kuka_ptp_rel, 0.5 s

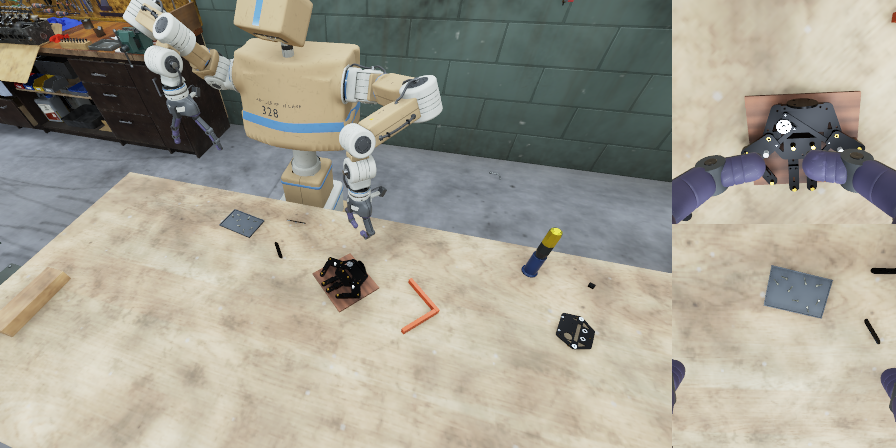R joints 146 15 -117 94 -77 51 73, 369 -176 376, 0 0 -100, 0 100 0, 126, tips 0 -74 146, 0 74 147. L joints 116 42 -120 97 -74 15 12, 418 342 172, 2 0 -100, 65 76 1, 21, tips 0 19 130, 0 -19 130. Torso joints 483. Base. Camera 1052 499 916, -64 -23 -73, -29 96 -5

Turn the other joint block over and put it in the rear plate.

R: PTP_REL {A1 -0.09, A2 -0.06, A3 -0.10, A4 -0.15, A5 0.03, A6 -0.01, A7 -0.11}
L: PTP_REL {A1 21.14, A2 10.28, A3 -8.09, A4 19.01, A5 -3.85, A6 7.29, A7 4.53}
L: GRIP(21.5)
